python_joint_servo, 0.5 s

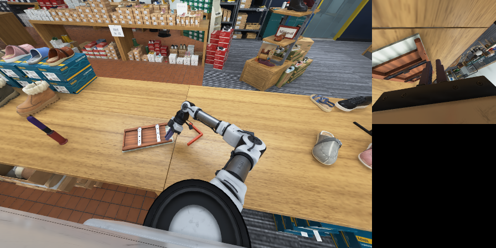R joints 41 70 -96 94 -66 79 -62, 646 191 77, -48 50 -72, -86 -44 26, 11. Torso joints 678. Base. Head 9 50. Camera 246 12 706, 64 10 -77, 16 -99 0
arm.servo_j([0.714, 1.229, -1.667, 1.639, -1.156, 1.387, -1.084])
arm.gripper.move(0.011)
torso.move(0.678)
base.move(0.000, 0.000, 0.000)
head.move(0.156, 0.871)

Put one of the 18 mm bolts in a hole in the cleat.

arm.servo_j([0.787, 1.432, -1.755, 1.642, -1.228, 1.542, -0.957])
